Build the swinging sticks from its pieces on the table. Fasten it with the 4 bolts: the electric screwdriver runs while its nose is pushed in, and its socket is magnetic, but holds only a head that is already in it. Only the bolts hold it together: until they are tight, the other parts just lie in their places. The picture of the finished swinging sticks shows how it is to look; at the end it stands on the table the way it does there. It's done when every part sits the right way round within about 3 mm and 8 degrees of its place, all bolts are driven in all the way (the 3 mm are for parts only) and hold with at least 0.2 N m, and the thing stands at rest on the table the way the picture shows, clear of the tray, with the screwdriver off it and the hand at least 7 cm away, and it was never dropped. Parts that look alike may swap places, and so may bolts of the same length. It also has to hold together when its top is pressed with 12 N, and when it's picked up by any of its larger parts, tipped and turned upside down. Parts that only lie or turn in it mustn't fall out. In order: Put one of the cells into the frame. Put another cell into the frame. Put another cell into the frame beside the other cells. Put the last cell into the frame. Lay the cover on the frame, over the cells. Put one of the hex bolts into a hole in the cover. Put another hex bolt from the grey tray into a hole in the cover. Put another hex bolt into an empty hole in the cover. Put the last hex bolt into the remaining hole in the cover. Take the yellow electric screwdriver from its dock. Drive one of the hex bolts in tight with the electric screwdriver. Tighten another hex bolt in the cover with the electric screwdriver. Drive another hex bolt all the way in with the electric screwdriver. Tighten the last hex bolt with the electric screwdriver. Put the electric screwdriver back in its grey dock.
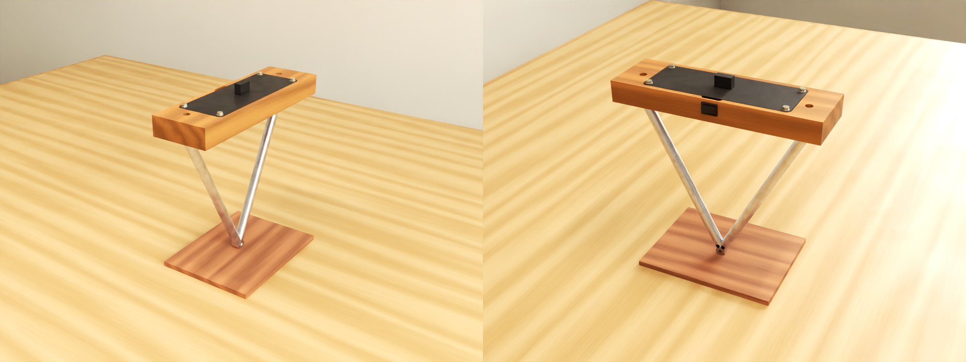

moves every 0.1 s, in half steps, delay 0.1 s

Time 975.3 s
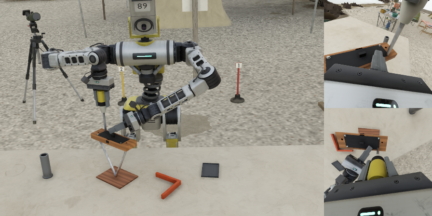C522 R426649630500600500407500537038e365604668 L430677623408530475474501597000e544626645

hold
hold
hold
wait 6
Re511592485
hold
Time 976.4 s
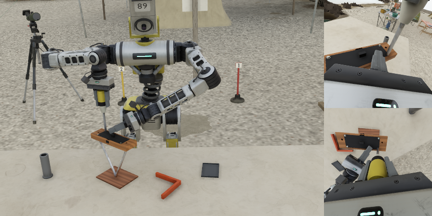C522 R426649630500600499407500538038e365604668 L430677623408530475474501597000e544626645

R499510498
hold
hold
hold
hold
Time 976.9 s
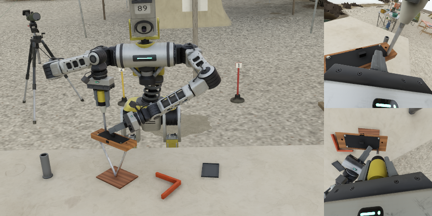C522 R426649630500600500407500538038e367615666 L430677623408530475474501597000e544626644

hold
hold
hold
hold
hold
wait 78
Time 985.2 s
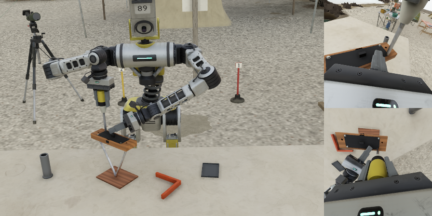C522 R426649630500600500407500538038e366615666 L430677623408530475474501597000e544626644

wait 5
R499504498
R500488500e497480503 L500508500
R494470500e495458507 L500506500
R485450498e491444514 L501504502
R462446496e481442527
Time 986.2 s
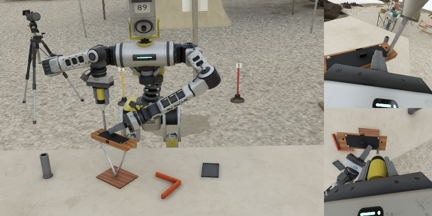C522 R425645630500600500407500538038e366611666 L430677623408530475474501597000e544625644

R430464493e466450546
R406490493
R396504491
R396512491 L500500500
R396516493e464512550 L502490499
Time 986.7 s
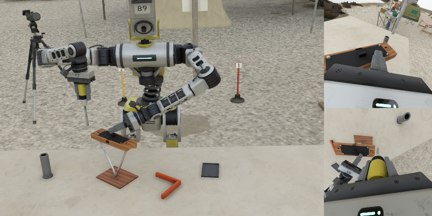C522 R401640628501600500407501538038e355605680 L431677623408531475474501597000e544625644

R396518493 L506474500
R397522492 L518456505
R400528492 L540450512500500500519
R403534490 L565456520
R407540488 L582470524500500500521
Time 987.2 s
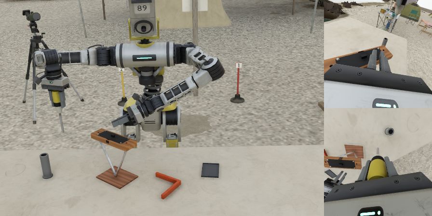C522 R376646626501600501407501538038e349608689 L437667625408531475474501597020e548616645

R413548489 L592482523
R421552492 L589490523
R438554493 L581496522
R459550496 L564500518
R480542499 L542500511
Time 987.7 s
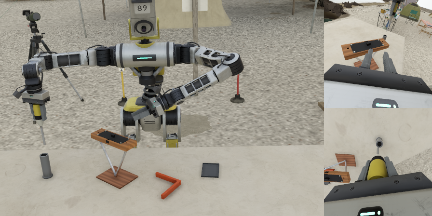C522 R355660623501600501407500538038e347612694 L459664631408531475474501597031e572615657

R492528499 L522500504
R497512500
L503502500
hold
hold
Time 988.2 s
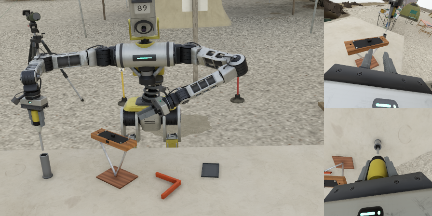C522 R354665623500600500407500538038e346614695 L463664632408531475474501597031e578618662

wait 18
R500502500
R500512500
R500524500
R502536499
R500548497
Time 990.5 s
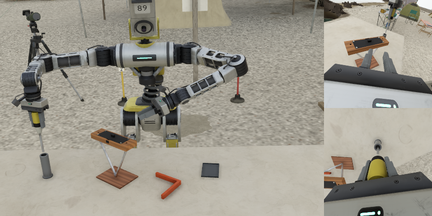C522 R354668623500600501407500538038e346615694 L463664632408531475474501597031e578618662

R499558498
R499564498e502510496
R500564500
R503562500
R501560502
